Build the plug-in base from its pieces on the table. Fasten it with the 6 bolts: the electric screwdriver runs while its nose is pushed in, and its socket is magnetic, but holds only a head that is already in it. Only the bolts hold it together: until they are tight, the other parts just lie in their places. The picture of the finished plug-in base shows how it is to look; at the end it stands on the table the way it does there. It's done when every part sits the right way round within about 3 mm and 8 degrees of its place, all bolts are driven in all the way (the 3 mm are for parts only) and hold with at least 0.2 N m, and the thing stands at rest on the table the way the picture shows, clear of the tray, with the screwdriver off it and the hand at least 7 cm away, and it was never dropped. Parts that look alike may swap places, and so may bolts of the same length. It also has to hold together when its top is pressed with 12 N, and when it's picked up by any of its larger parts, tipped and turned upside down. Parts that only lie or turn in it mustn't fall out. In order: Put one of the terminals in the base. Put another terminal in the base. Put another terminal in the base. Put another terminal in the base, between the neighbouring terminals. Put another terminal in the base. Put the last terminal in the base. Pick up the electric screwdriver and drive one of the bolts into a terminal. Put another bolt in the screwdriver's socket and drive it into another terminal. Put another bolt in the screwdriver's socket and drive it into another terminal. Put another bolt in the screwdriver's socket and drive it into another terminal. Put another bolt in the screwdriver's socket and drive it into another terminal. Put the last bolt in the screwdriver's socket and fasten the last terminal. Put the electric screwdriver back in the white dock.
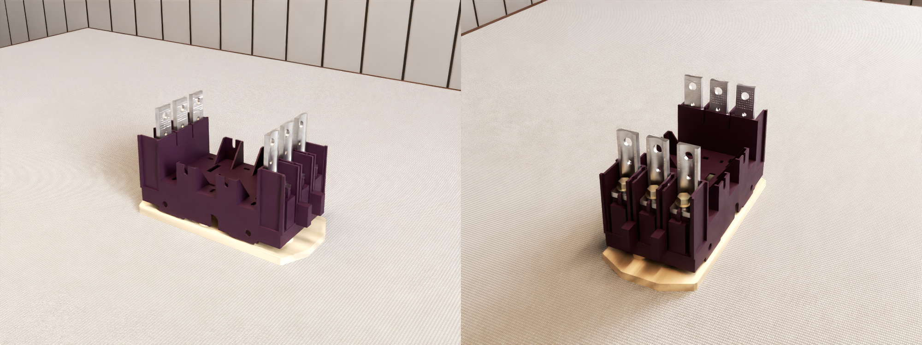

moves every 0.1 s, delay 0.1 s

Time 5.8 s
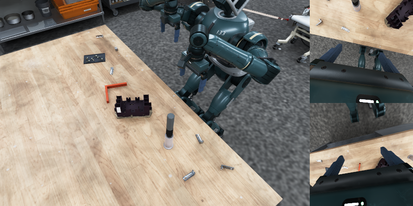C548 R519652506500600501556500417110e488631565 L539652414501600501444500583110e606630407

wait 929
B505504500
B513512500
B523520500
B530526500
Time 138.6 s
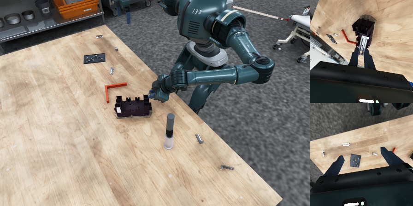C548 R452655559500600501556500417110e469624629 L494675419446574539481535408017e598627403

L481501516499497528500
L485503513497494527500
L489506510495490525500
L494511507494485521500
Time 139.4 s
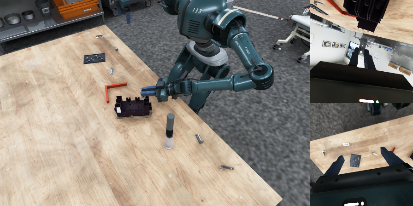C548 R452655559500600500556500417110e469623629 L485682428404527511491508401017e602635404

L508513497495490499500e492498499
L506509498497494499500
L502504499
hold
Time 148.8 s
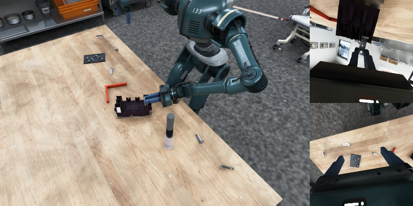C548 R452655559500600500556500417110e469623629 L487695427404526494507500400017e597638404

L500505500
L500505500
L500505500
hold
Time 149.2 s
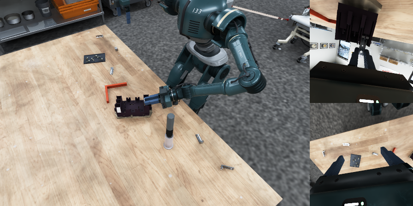C548 R452655559500600500556500417110e469623629 L487697427404526493507499400017e596640404

L500503500
hold
hold
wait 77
L500503500501500499515
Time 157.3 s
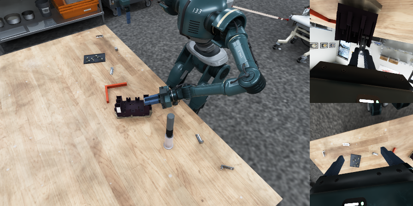C548 R452655560500600500556500417110e469623629 L487697427403525493507499400017e596640404

L500503500501500499511
L500501500500500500500
hold
hold
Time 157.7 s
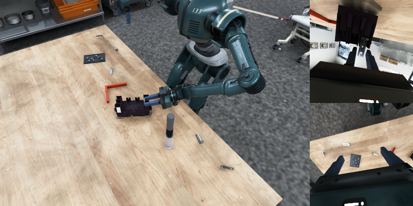C548 R452655559500600500556500417110e469623629 L487698427404526494507500400028e595640404

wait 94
R500500500500500500460 L500499500
R498501499499502498460 L501497500
R496503498498504495460 L502494500
R494507497497507491460 L504492501
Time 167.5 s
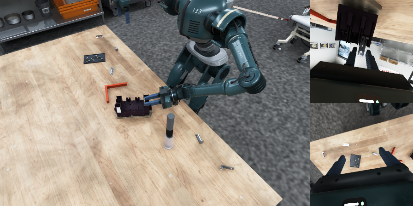C548 R451655559502600500554498416096e469624629 L487697427404526494507500400028e596640404

R491510496496510487460 L507490501
R488514495495513484460 L510488499
R486517494494516482463 L512486497
R486520494494518481500 L514484493
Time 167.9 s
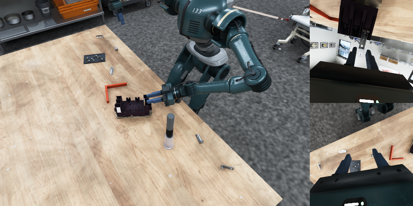C548 R447660557522597491538483409060e468625627 L491692427404526493507500400028e600638404

R485521496494518481500 L517482490
R485522498495518482500 L520480487
R484522500495519482500 L521479484
R484524503495520482500 L521479483
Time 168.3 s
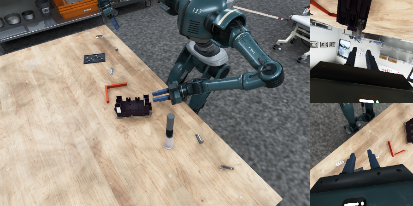C548 R441669556544586475505470405036e466627626 L499684422404526494507500400028e613634407

R483525505496520483500 L521478484
R483527509497520484500 L522478484
R484529512497521484500 L521478483
R485531515497522485500 L521479483
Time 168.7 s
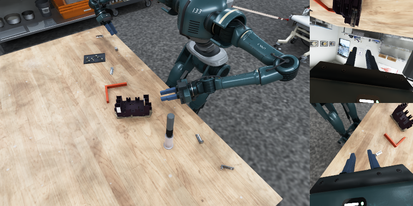C548 R433680558554571455469468411036e465631624 L508675415404526494507500400028e629631413

R486533518498522485500 L521478483
R488534522499522485500 L522478483
R490535525500522486500 L522479483
R492534529501522487500 L521479483
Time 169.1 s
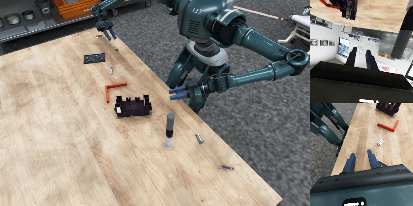C548 R427695567551557436435477428036e466636624 L518665408404526494506500400028e641632423

R494531532501522488500 L521480483
R496528532502520489500 L521480484
R498525529502517491500 L520481485
R499521524502513493500 L517483486
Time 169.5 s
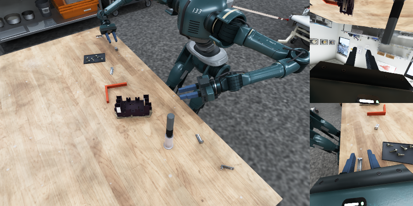C548 R425708580539551423413492451036e468640626 L527657401403525494506500400028e649636431

R500516519501510495500e500503500 L514485488
R500511513501507497500 L511489491
R500507509501505498500 L508492494
R501505506501503498500 L505495496
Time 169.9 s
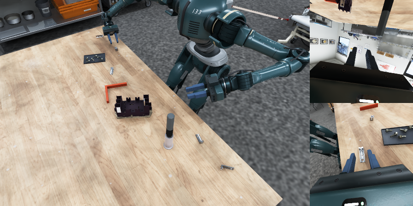C548 R425714587531550419407499464036e468642626 L533651397403525494506500400028e652639435

R500503504501502499500 L502497497
R500501501500501500500
hold
hold
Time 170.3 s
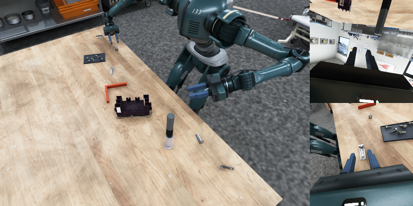C548 R425715589529550418406500466036e468642626 L534650396403525494506500400028e653639436

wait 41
R500501500
R500503499
R500506498
R501510496
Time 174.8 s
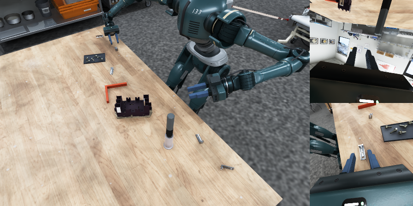C548 R425716588529550418406500466036e468643626 L534650396403525494506500400028e653639436

R501512494
R502512494
R501509496
R501506498
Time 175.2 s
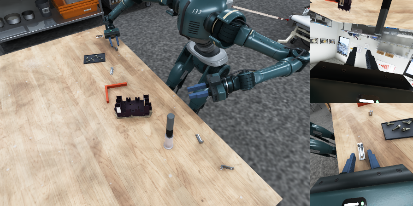C548 R425720586530550418406500466036e467645624 L534650396403525494506500400028e653639436

R500503499
hold
hold
R500500500500500500464
hold
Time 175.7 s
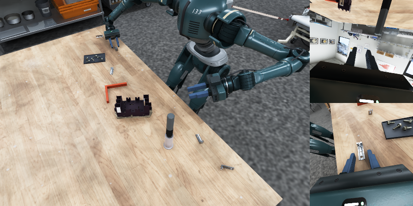C548 R425722586529550418406500466036e467646623 L534650396403525494506500400028e653639436

hold
hold
hold
hold
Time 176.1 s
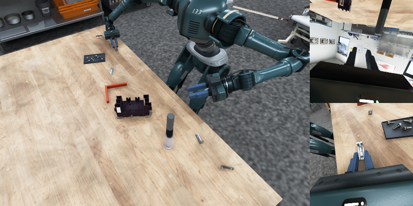C548 R425722586529550418406500466017e467646623 L534650396403525494506500400028e653639436

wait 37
R500498500
R501496500
R500490500
R500482499
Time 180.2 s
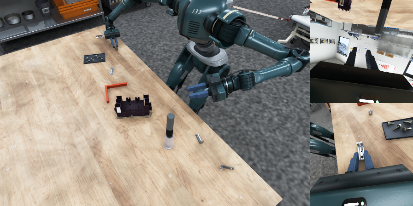C548 R426720586529550418406500466017e467646624 L534650396403525494506500400028e653639436

R500476500
R500473500
R500476500
R501482500
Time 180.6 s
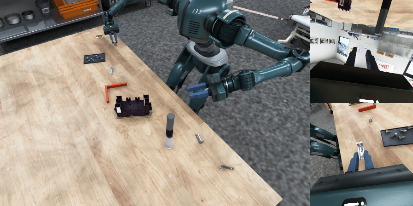C548 R425710586529550418406500466017e470640629 L534650396403525494506500400028e653639436

R500490500
hold
hold
hold
hold
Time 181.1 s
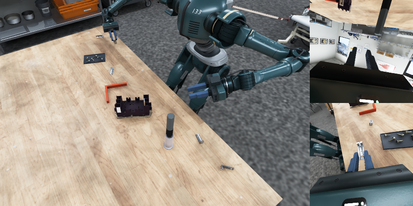C548 R426707586529550418406500466017e472638631 L534650396403525494506500400028e653639436

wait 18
B500502500
B500505500
B500510500
B500515500
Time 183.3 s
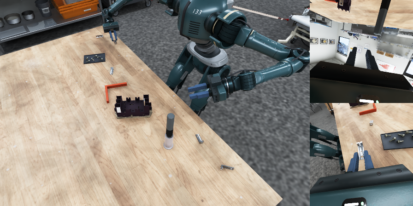C548 R426707585529550418406500466017e473638630 L535650395403525494506500400028e653639435

B500520500
B500524500
B500528501
B500531501
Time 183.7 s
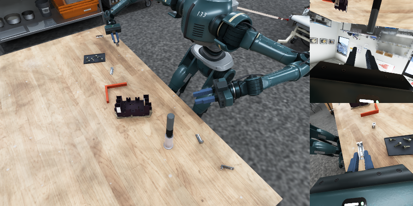C548 R431707577529550418406500466017e477638624 L540650387403525494506500400028e658639429

B500533500
B500535500
B500536500
B500537501
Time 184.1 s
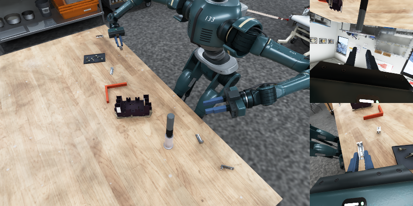C548 R439707565530550418406500466017e485638612 L548650375403525494506500400028e666639417

B500537501
B500537501
B501536500
B501534500
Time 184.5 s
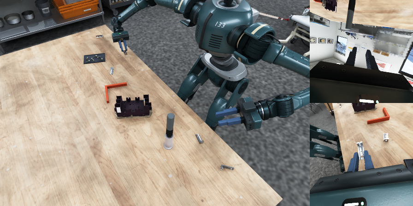C548 R448707551530550418406500466017e494638598 L557650362403525494507500400028e675639404

R500500500 B500531500
B500528500
B500524500
B500520500
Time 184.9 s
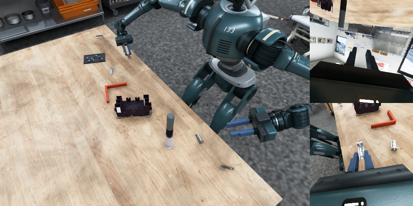C548 R456707540530550418406500466017e501638587 L565650351403525494507500400028e682639392

B500516501
B500512501
B500507500
B500502502
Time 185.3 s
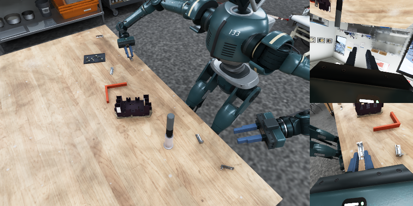C548 R459707535530550419406500466017e505638581 L569650345403525493507500400028e687639387

B500500513
B500499530
B500500547
B500500559
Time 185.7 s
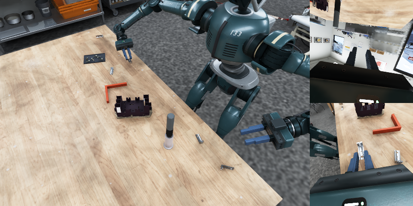C548 R456707526535550420408500460017e502638576 L577650344404525488513500401028e691639390

B500500566
B500500567
B500501563
B500501553
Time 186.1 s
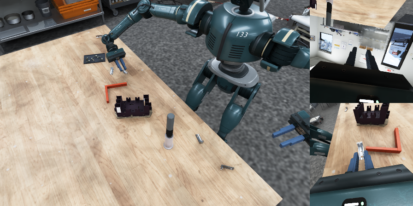C548 R451707497550550429418500443017e486638556 L604650342408525469532500405028e707639408

B500500540
B500499523
hold
hold
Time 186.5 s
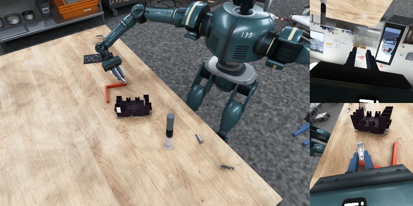C548 R451707482557550434424500435017e478638541 L619650343412525460541500409028e716639422

hold
hold
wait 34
R500498499501500499500
R500494498503501498500
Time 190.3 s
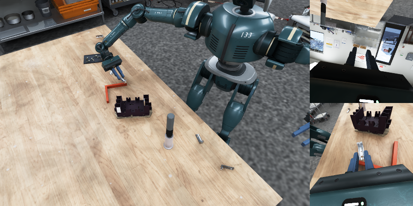C548 R451707482556550434424500435017e478638541 L619650343412525460541500409028e716639422

R500488495507503496500
R501482492511505493500
R501478488516508490500
R500476483519510488500
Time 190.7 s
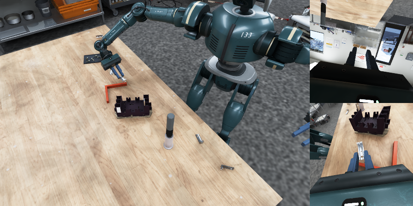C548 R451702480557553437422511439017e479636543 L619650343412525460541500409028e716639422

R501477479521511487500
R501480477522512487500
R500482476523512488500
R501483476523513488500
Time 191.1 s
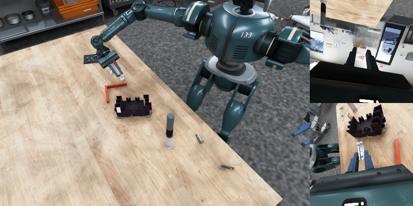C548 R451693472557561445418541460017e478634542 L619650343412525460541500409028e716639422

R501484476523514489500
R501487475523515490500
R501488474523515491500
R501488474523515492500
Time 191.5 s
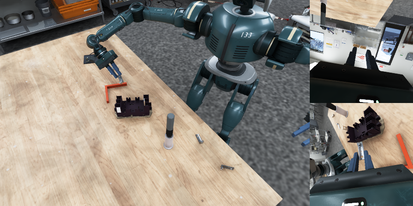C548 R452686462558569456422562495017e475633534 L619650343412525460541500409028e716639422

R501488475523516493500e492491473
R501490476522516493500 Le500500500
R501492476522517494500e494492470
R500494476523517495500 Le500503500
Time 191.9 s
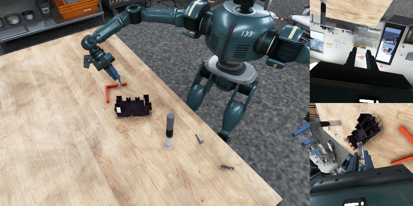C548 R452681451557576468432565534017e472630523 L619650343412525460541500409028e716638422

R501494475523517496500e496490465
R502498476523518497500 Le500504500
R501497476522518498500e500490464
R501501478522518498500
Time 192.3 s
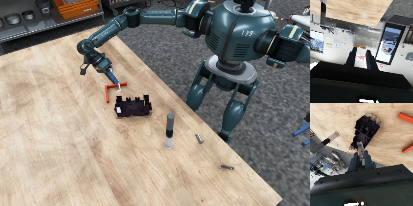C548 R453679440555581481449551570017e470627508 L619650343412525460541500409028e716638422

R501501477521518500500
R501508479522519500500
R500512481520518501500
R501517484517515501500
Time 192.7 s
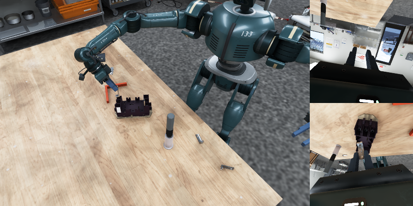C548 R453680431552585493473524593017e472626492 L619650343412525460541500409028e716638422

R501518488513512502500
R500517492510509502500
R500512496506505501500
R500507498503502500500
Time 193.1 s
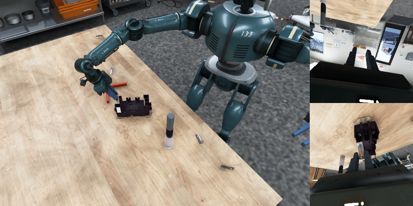C548 R453687425550587502491503600017e475629480 L619650343412525460541500409028e716638422

R500504500501501500500
hold
hold
hold
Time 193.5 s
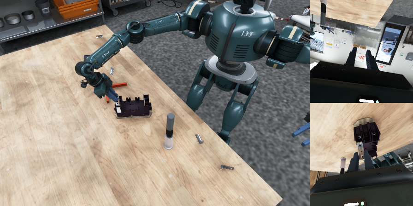C548 R453689425550587503493500600017e476630478 L619650343412525460541500409028e716638422

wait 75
R500501500
R500502499
R500503499501500500500
R500504500
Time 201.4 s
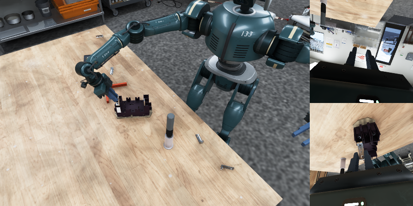C548 R453690425550587503493500600017e476630478 L619650343412525460541500409028e716638422

R500505500
R500505500
R501505500
R501505500
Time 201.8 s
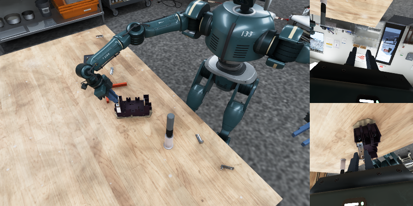C548 R453692425550587504493500600017e477632476 L619650343412525460541500409028e716638422

R500506500
R500506500
R501505500
R501505500
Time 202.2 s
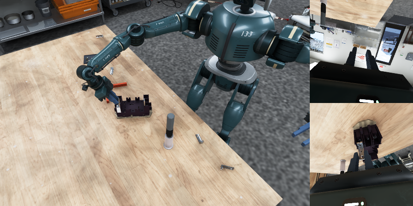C548 R454694425550587504493500600017e477633476 L619650343412525460541500409028e716638422

R500505500
R500505500
R500505500
R500505500
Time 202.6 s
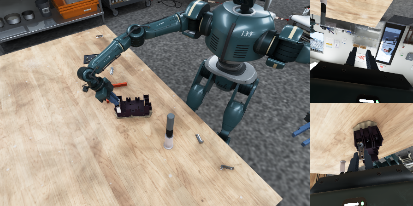C548 R454696425550587504493500600017e477634476 L619650343412525460541500409028e716638422

R500504500
hold
hold
hold
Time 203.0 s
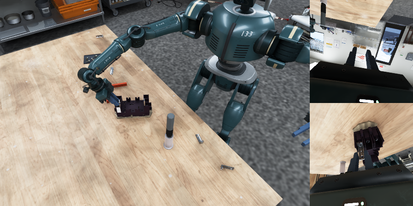C548 R454697425550587504493500600017e477635475 L619650343412525460541500409028e716638422

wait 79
R500502500500500500515
R500502500500500500511
hold
hold
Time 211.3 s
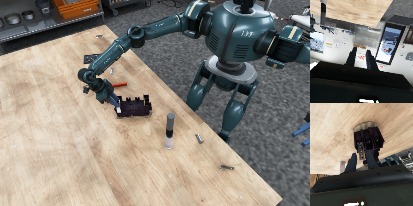C548 R454698425550587504493499600028e477635475 L619650343412525460541500409028e716638422

hold
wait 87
R500497500
R499494500
R498489500
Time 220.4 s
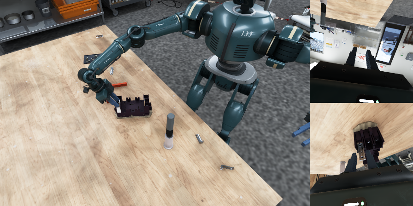C548 R454698425550587504493500600028e477635476 L619650343412525460541500409028e716638422

R498486501500500500508
R502483505501501500500
R508481510503501501500
R516482519506503501500
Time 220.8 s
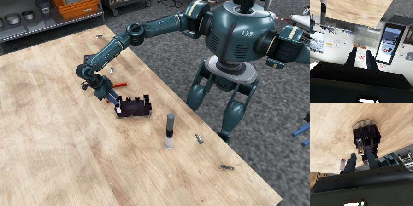C548 R454692425550587504493499600036e476631478 L619650343412525460541500409028e716638422

R523485527509506502500
R526490537513508504500
R525493544516510505500
R521496549519512506500
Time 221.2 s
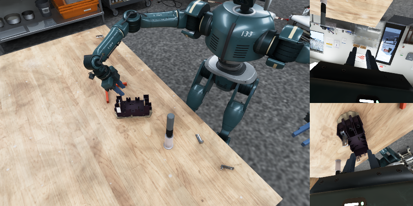C548 R462685437546588512501486599036e471624495 L619650343412525460541500409028e716638422

R515498550521514508500e500490534
R510501550522515509500
R505502550522515511500
R501505548522515512500
